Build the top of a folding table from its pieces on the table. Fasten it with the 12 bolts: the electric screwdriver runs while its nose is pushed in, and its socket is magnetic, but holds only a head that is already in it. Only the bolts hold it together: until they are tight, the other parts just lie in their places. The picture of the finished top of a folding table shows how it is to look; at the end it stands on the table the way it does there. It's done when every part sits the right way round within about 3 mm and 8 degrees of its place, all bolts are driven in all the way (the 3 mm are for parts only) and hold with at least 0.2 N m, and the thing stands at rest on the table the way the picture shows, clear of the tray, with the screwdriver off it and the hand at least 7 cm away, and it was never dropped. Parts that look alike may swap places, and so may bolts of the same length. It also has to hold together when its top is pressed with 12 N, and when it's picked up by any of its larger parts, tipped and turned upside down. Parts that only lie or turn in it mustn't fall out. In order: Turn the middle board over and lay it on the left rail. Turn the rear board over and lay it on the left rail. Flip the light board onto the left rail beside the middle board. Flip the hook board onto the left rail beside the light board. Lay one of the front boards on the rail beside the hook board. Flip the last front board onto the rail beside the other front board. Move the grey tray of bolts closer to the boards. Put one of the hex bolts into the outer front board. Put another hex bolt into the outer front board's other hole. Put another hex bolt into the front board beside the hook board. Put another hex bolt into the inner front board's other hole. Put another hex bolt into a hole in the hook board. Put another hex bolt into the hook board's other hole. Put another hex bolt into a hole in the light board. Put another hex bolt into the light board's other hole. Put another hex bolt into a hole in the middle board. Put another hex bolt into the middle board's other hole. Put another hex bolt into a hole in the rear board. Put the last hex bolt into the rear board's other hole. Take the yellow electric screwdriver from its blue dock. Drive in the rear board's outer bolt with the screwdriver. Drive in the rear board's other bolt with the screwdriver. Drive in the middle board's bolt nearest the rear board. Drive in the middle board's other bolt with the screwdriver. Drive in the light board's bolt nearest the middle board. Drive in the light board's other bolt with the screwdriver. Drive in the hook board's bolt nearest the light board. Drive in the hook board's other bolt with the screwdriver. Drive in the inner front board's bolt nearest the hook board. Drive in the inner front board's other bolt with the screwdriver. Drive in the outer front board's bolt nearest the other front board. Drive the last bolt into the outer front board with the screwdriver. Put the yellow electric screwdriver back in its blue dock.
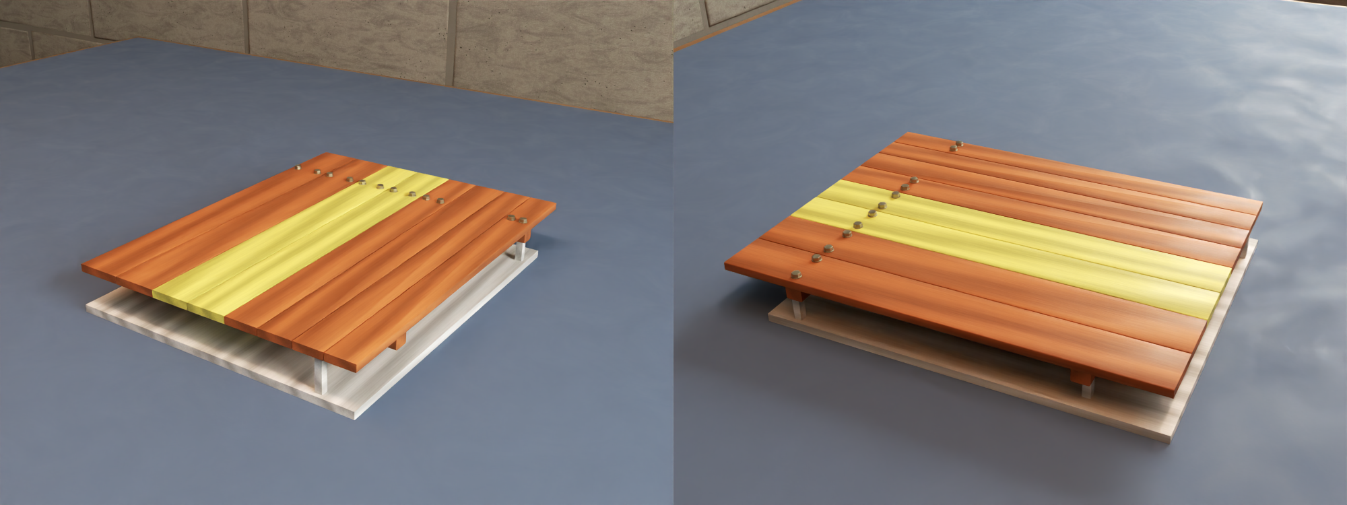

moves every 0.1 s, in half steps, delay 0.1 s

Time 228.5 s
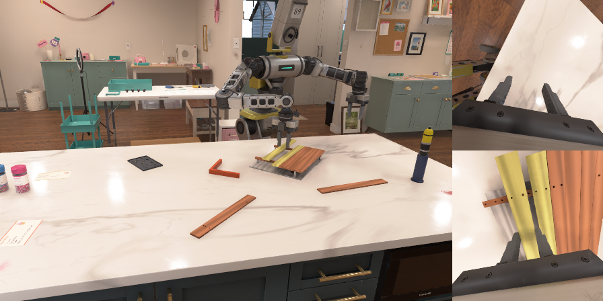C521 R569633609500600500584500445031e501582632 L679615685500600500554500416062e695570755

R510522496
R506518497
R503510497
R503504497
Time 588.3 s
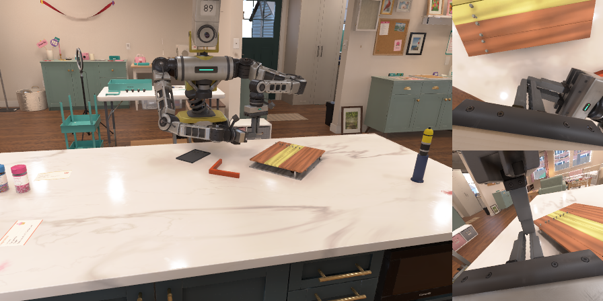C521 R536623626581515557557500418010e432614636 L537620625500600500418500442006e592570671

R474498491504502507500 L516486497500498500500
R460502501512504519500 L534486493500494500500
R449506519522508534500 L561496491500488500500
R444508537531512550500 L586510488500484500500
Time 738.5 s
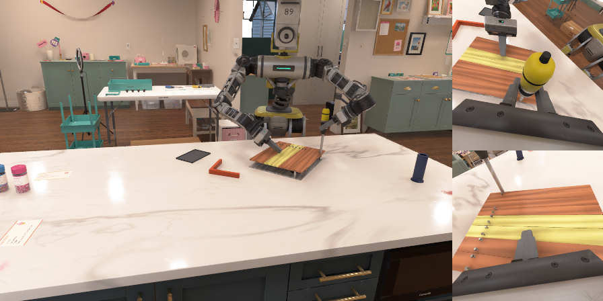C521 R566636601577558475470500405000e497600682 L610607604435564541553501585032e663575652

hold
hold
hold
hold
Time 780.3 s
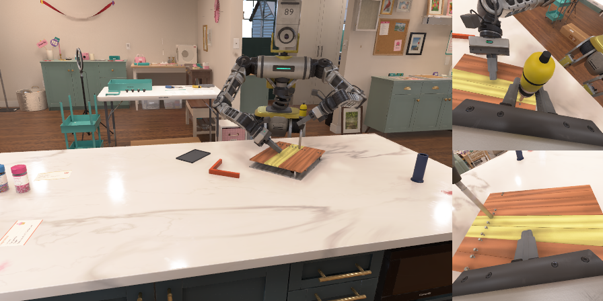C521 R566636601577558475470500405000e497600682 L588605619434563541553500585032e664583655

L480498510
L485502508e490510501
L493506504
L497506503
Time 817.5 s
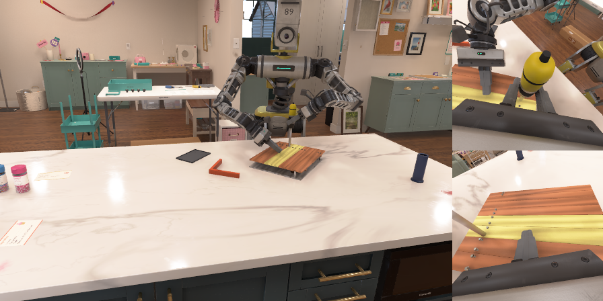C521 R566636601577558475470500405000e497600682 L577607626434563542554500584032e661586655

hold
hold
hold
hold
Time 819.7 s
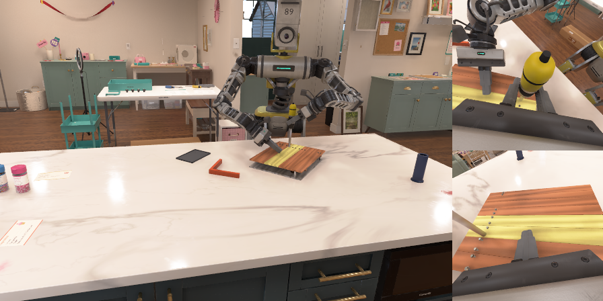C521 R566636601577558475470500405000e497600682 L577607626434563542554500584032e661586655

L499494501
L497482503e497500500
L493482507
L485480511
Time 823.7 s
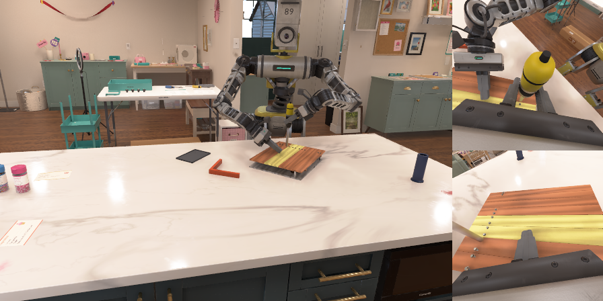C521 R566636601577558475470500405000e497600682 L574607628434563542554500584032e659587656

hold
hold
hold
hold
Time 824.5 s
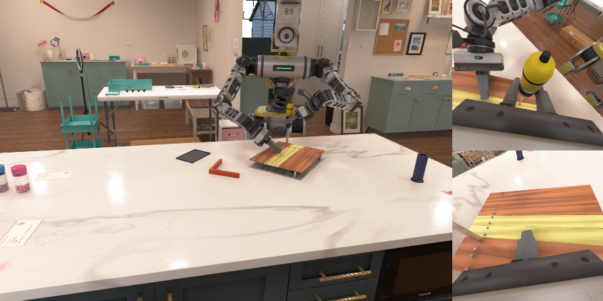C521 R566636601577558475470500405000e497600682 L574607628434563542554500584032e659587656

hold
hold
hold
L499514501
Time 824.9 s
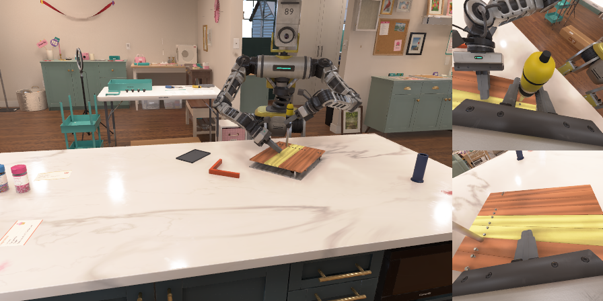C521 R566636601577558475470500405000e497600682 L574607628434563542554500584032e659587656

hold
hold
hold
L500514500
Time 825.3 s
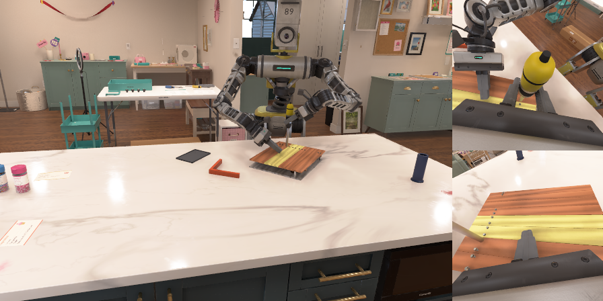C521 R566636601577558475470500405000e497600682 L574608628434563541554501584032e659587656

hold
hold
hold
hold
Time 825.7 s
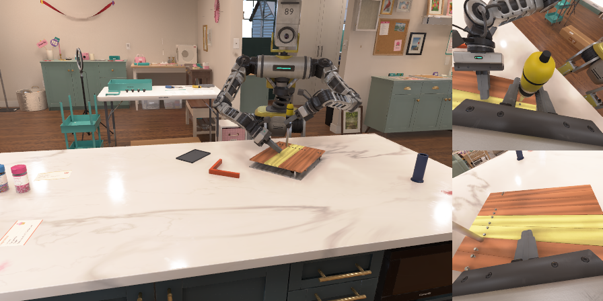C521 R566636601577558475470500405000e497600682 L574607628434563542554501584032e659587656

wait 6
L500510500
L500504500
L500496500
L497486500
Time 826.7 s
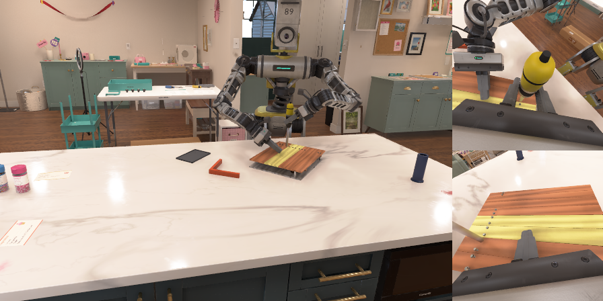C521 R566636601577558475470500405000e497600682 L574607628434563542554500584032e659587656

L493482504
L484478509
L479488513
L481498512
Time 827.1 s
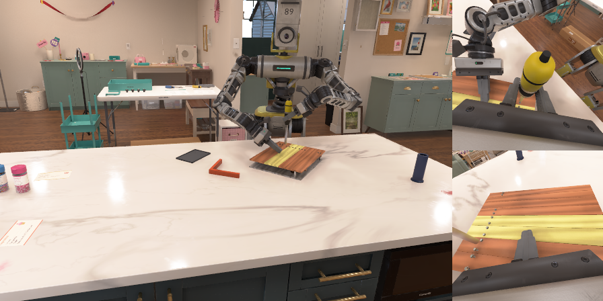C521 R566636601577558475470500405000e497600682 L572604629435563542554500584032e659586655

L487502509
L494506505
L500508500
L501508499
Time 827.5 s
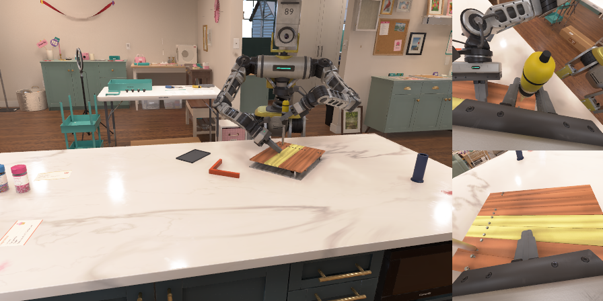C521 R566636601577558475470500405000e497600682 L570605631435563542554500584032e658587655

L501506499
L500506500
L500506500
L500508500
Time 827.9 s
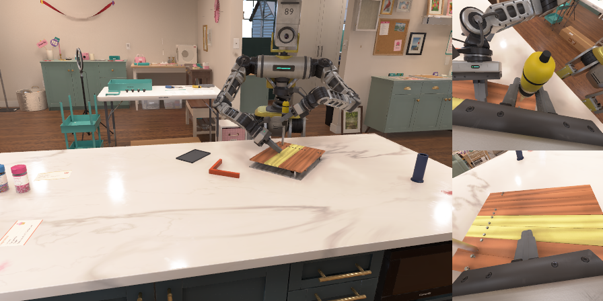C521 R566636601577558475470500405000e497600682 L570605631434563542554500584032e658587655

L500512500
L499514499
L499514499
L500512500
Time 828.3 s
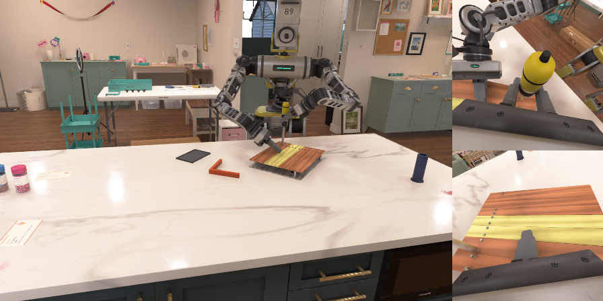C521 R566636601577558475470500405000e497600682 L570606631434563542554500584032e658587655

L500512500
hold
hold
hold
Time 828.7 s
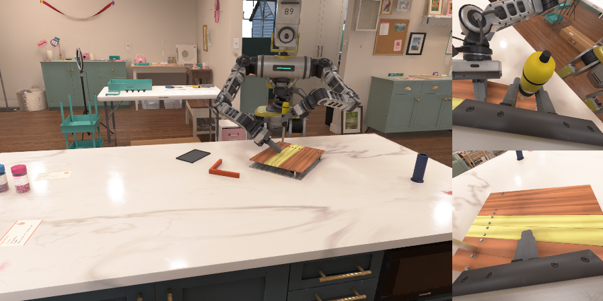C521 R566636601577558475470500405000e497600682 L570606631434563542554500584032e658587655

hold
hold
hold
L499514499
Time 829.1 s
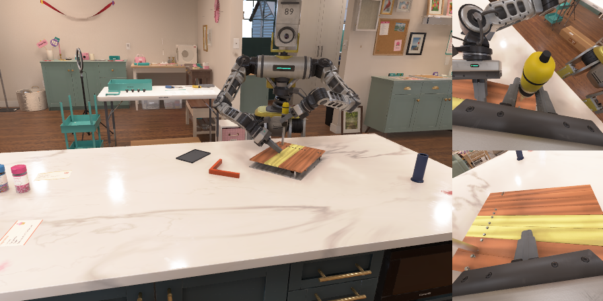C521 R566636601577558475470500405000e497600682 L570606631434563542554500584032e658587655

hold
L500516500
hold
L499516501
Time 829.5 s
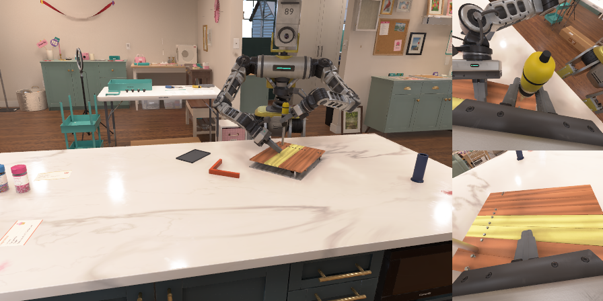C521 R566636601577558475470500405000e497600682 L570607631434563542554500584032e658588655

L497516500
hold
hold
L500516500
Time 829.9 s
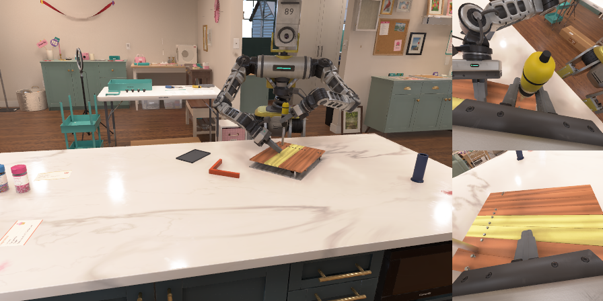C521 R566636601577558475470500405000e497600682 L570607631434563542554500584032e657587655

hold
hold
hold
L500516500
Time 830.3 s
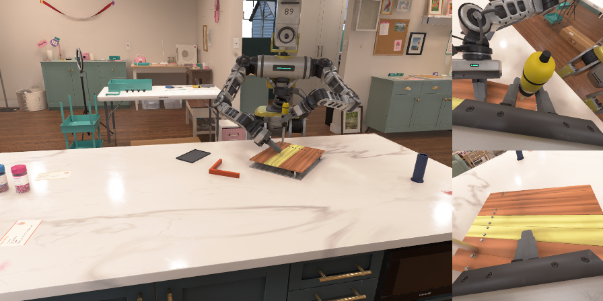C521 R566636601577558475470500405000e497600682 L570607631434563542554500584032e658588655

hold
hold
L497516500
hold
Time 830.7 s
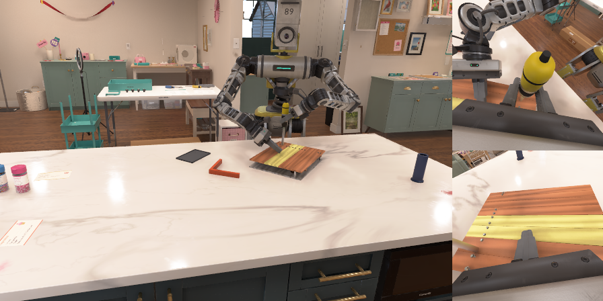C521 R566636601577558475470500405000e497600682 L570607631434563542554500584032e658588655

hold
L500516500
hold
hold
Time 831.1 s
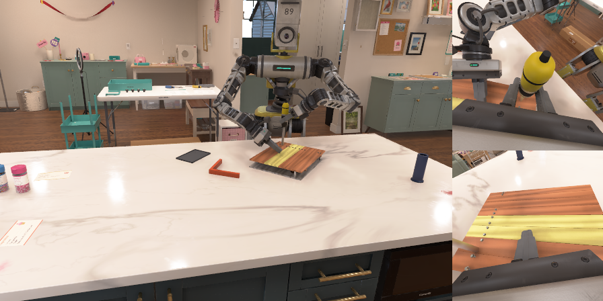C521 R566636601577558475470500405000e497600682 L570607631434563542554500584032e657588655

L499516501
hold
hold
hold
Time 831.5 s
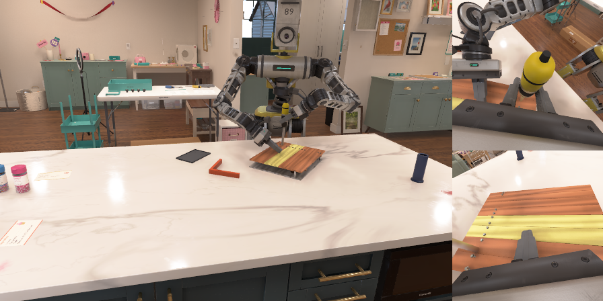C521 R566636601577558475470500405000e497600682 L570607631434563542554500584032e658588656

hold
hold
hold
hold
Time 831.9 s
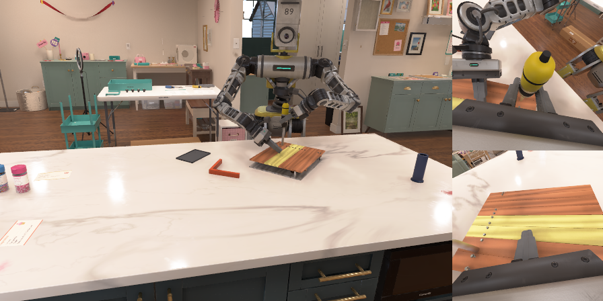C521 R566636601577558475470500405000e497600682 L570607631434563542554500584032e658588656

hold
L500514500
hold
hold
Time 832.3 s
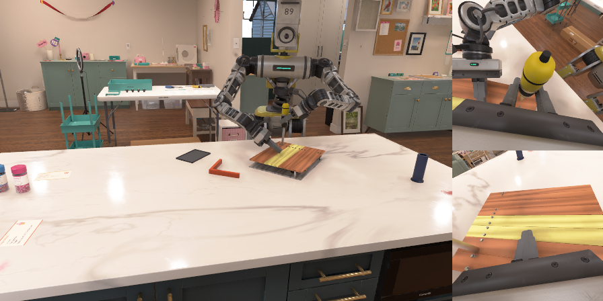C521 R566636601577558475470500405000e497600682 L570607631434563541553500585032e658588656

hold
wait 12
L500508500
L500502500
L500490500
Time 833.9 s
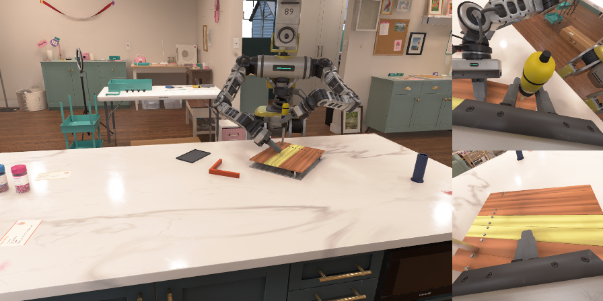C521 R566636601577558475470500405000e497600682 L570607631434563542554500584032e658588656

L499482501
L491480505
L487482509
L488494508
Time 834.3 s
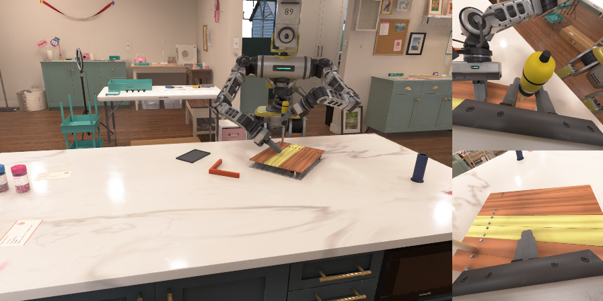C521 R566636601577558475470500405000e497600682 L569604631435563542554500584032e657587655

L493502504
L494506503
L496508501
L499508499
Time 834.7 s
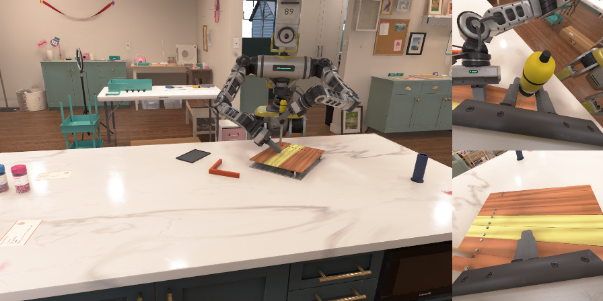C521 R566636601577558475470500405000e497600682 L567604633435563542554500584032e657587655

L499508499
L500508500
L500506500
L500510500
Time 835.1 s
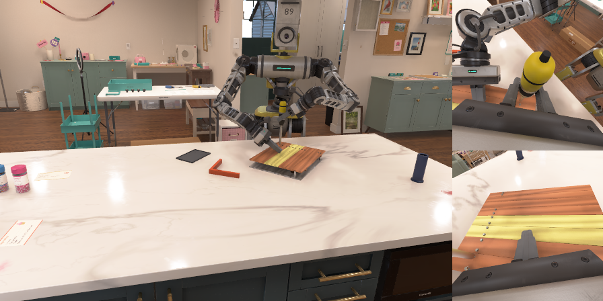C521 R566636601577558475470500405000e497600682 L567605633435563542554500584032e656587655

L500514500
L499516499
L499516499
hold
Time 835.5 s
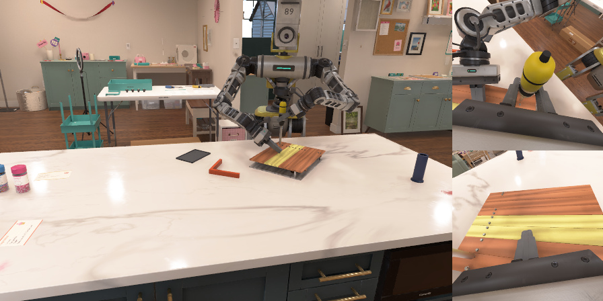C521 R566636601577558475470500405000e497600682 L567606633434563542554500584032e656588655

hold
hold
L499512501
hold
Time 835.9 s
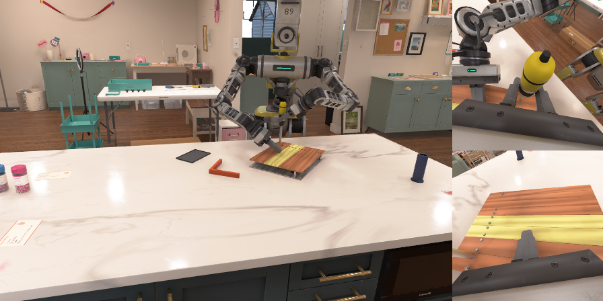C521 R566636601577558475470500405000e497600682 L567606632434563542554500584032e656588655

hold
hold
L500512500
L500514500
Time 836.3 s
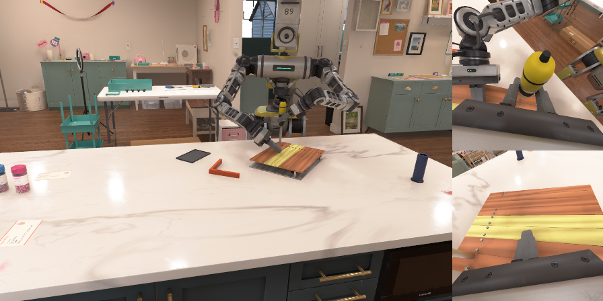C521 R566636601577558475470500405000e497600682 L567607633435563542554500584032e656588655

L500516500
hold
hold
L499516501
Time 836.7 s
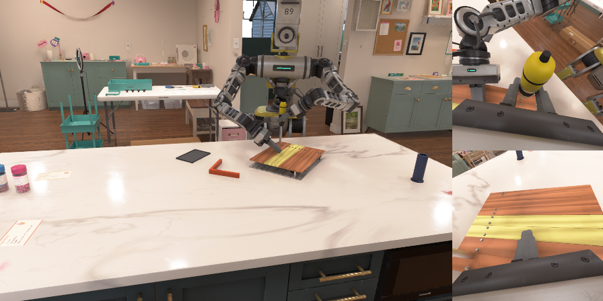C521 R566636601577558475470500405000e497600682 L567607633434563542554500584032e656588655

hold
L499518501
hold
hold
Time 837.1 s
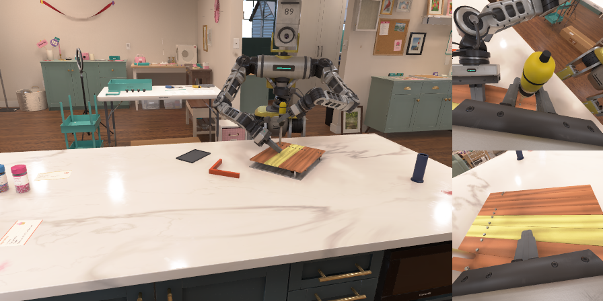C521 R566636601577558475470500405000e497600682 L567607633434563542554500584032e657588655

hold
hold
hold
hold
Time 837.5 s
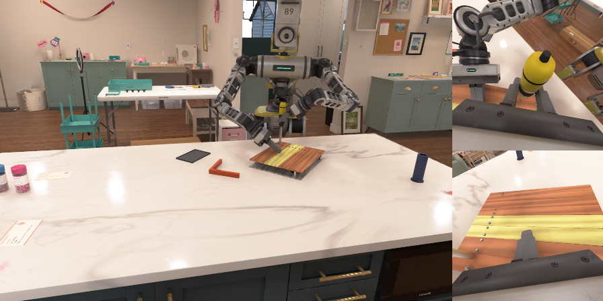C521 R566636601577558475470500405000e497600682 L567607633434563542554500584032e657588655

hold
L500516500
hold
hold
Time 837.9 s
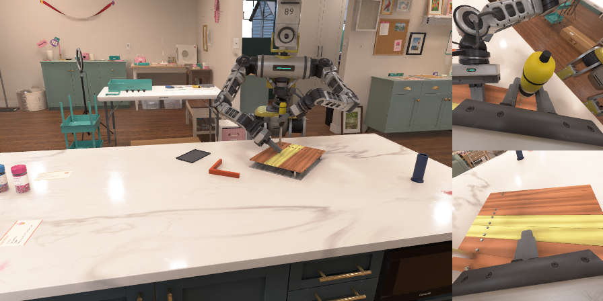C521 R566636601577558475470500405000e497600682 L567607633434563542554500584032e657588655

hold
L499516501
hold
hold
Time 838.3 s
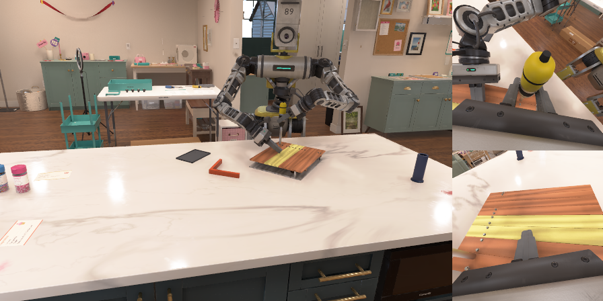C521 R566636601577558475470500405000e497600682 L567607633434563542554500584032e657588655

L497516500
hold
hold
L500516500
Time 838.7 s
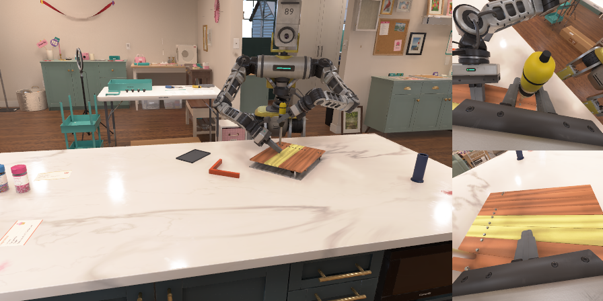C521 R566636601577558475470500405000e497600682 L567607633434563542554500584032e656588655

hold
hold
hold
hold
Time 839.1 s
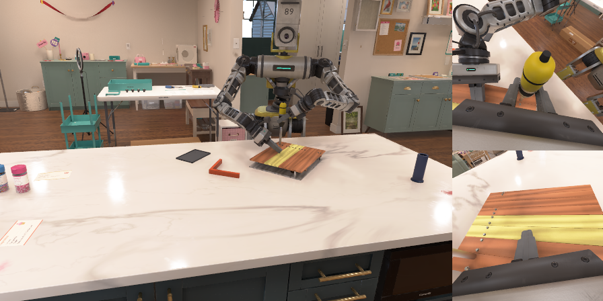C521 R566636601577558475470500405000e497600682 L567607633434563542554500584032e656588655

hold
hold
hold
hold
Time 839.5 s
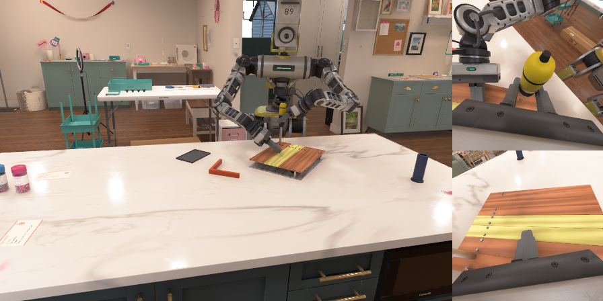C521 R566636601577558475470500405000e497600682 L567607633434563541553500585032e657588655

hold
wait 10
L499512501
L499504501
L497494503
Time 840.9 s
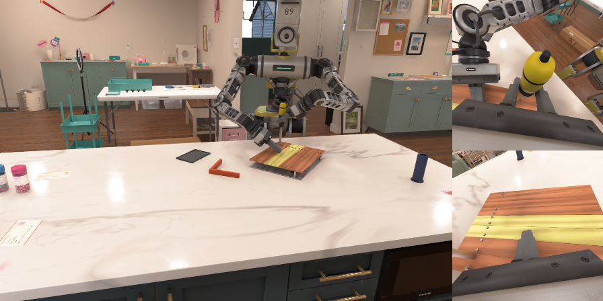C521 R566636601577558475470500405000e497600682 L567607633434563542554500584032e656588655

L497482503
L490480507
L481478515
L478492514
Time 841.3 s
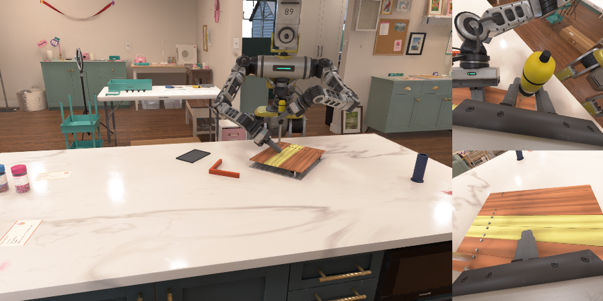C521 R566636601577558475470500405000e497600682 L565604634435563542554500584032e656587655

L482500510
L490504504
L499508501
L501508499
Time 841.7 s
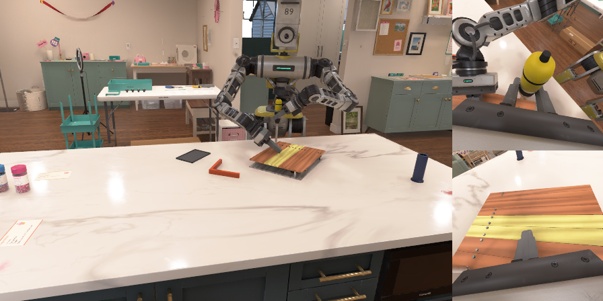C521 R566636601577558475470500405000e497600682 L562604636435563542554500584032e654587654

L501506499
L500508500
hold
L500510500
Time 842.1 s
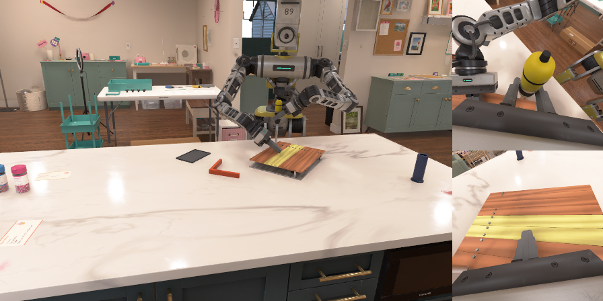C521 R566636601577558475470500405000e497600682 L562605636434563542554500584032e654588655

L499514499
L499518499
L500518500
L500518500
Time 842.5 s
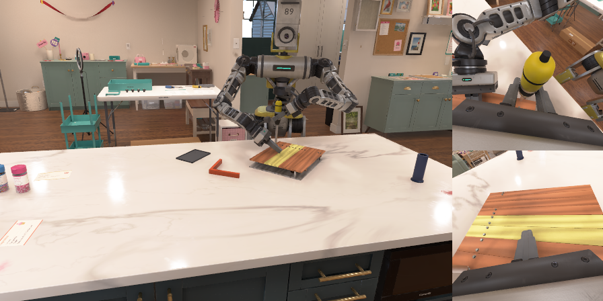C521 R566636601577558475470500405000e497600682 L562606636434563542554500584032e654588655

hold
hold
hold
hold
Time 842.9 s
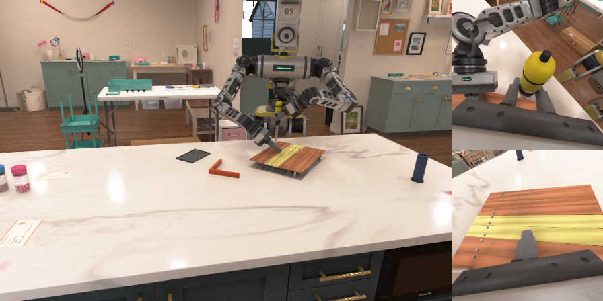C521 R566636601577558475470500405000e497600682 L562606636434563542554500584032e654588655

hold
hold
hold
L500514500
